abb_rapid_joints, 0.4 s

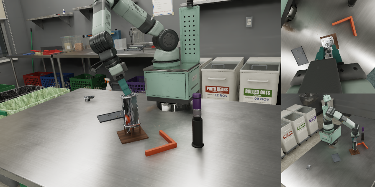R joints 45 46 51 109 -24 55 -116, 405 -36 211, -23 25 -94, 73 68 0, 28. Camera 1164 505 480, -81 -50 -29, -50 86 -9
MoveAbsJ [44.5,46.3,50.8,109.1,-23.9,55.1,-116.1], vmax, fine, tool0;
g_MoveTo 27.8;

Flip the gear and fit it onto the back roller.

MoveAbsJ [44.4,46.6,50.6,109.0,-24.0,54.9,-116.1], vmax, fine, tool0;
g_MoveTo 22.7;
